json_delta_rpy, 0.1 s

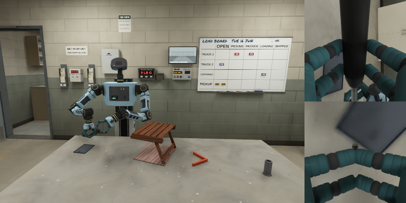R 450 -174 61, 0 1 -100, 50 -87 -1, 0, tips 19 -4 108, 19 4 108, -19 6 110, -19 -5 109. L 591 -47 183, 46 -75 -48, -2 -55 84, 21, tips 19 19 130, 19 -19 130, -19 -19 130, -19 19 130. Base. Camera 1825 425 625, -98 -6 -18, -6 100 0

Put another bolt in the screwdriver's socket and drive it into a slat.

{"left": {"position": {"x": 2.6, "y": -6.3, "z": -18.2}, "rotation": {"roll": -0.4, "pitch": 2.8, "yaw": 1.4}, "grip": 0.06}}
